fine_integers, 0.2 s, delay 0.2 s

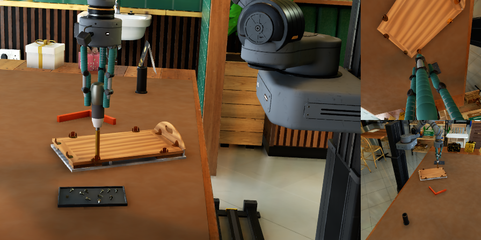R 530 -117 178, 1 1 -100, -90 -44 -2, 37. Base. Camera 337 1227 528, -1 -96 -28, -100 -1 6
53006,-11677,17802,-26528,16518,-51,3660,0,0,0

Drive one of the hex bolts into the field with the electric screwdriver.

52899,-11797,17201,-26651,16573,16,1972,0,-2,0
